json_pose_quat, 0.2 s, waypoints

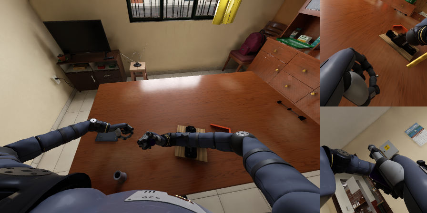R 245 104 251, -90 34 27, 43 66 62, 0, tips 64 97 78, 22 38 83, 5 36 77, -11 34 72, -28 41 72. L 363 233 76, -44 -72 -54, -86 51 3, 0, tips 18 -41 105, 19 -54 107, 6 -45 62, -10 -43 56, -22 -42 51. Base. Head 9 50. Camera 126 13 693, 63 10 -77, 16 -99 0
{"right": {"position": [0.245, 0.104, 0.251], "rotation": [0.689, 0.101, -0.595, -0.401], "gripper": 0.000, "thumb": [0.064, 0.097, 0.078], "index": [0.022, 0.038, 0.083], "middle": [0.005, 0.036, 0.077], "ring": [-0.011, 0.034, 0.072], "little": [-0.028, 0.041, 0.072]}, "left": {"position": [0.363, 0.233, 0.076], "rotation": [0.423, 0.442, -0.758, 0.227], "gripper": 0.000, "thumb": [0.018, -0.041, 0.105], "index": [0.019, -0.054, 0.107], "middle": [0.006, -0.045, 0.062], "ring": [-0.010, -0.043, 0.056], "little": [-0.022, -0.042, 0.051]}, "base": [0.000, 0.000, 0.000], "head": [0.163, 0.873]}

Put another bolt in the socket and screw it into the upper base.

{"right": {"position": [0.245, 0.104, 0.247], "rotation": [0.688, 0.102, -0.597, -0.401], "thumb": [0.064, 0.095, 0.079], "index": [0.022, 0.038, 0.077], "middle": [0.005, 0.038, 0.071], "ring": [-0.012, 0.036, 0.068], "little": [-0.028, 0.042, 0.071]}, "left": {"position": [0.353, 0.216, 0.077], "rotation": [0.437, 0.444, -0.743, 0.246], "thumb": [0.018, -0.046, 0.103], "index": [0.020, -0.049, 0.104], "middle": [0.006, -0.045, 0.063], "ring": [-0.011, -0.042, 0.056]}, "base": [0.000, 0.000, -0.001], "head": [0.161, 0.873]}
